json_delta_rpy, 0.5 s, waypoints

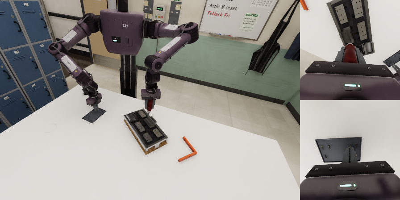R 387 -146 28, 0 0 -100, -95 32 0, 2. L 482 258 198, 1 0 -100, 25 -97 0, 33. Base. Camera 1137 272 753, -79 -2 -61, -9 99 9

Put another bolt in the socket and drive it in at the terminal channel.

{"right": {"position": {"x": 0.5, "y": -0.3, "z": 12.2}, "rotation": {"roll": -0.2, "pitch": 0.2, "yaw": 0.6}, "grip": 0.00}, "left": {"position": {"x": -2.1, "y": -0.3, "z": -4.3}, "rotation": {"roll": 0.1, "pitch": -0.2, "yaw": 0.1}, "grip": 0.21}, "base": {"forward": 0.1, "left": 0.1, "turn_left": 0.0}}
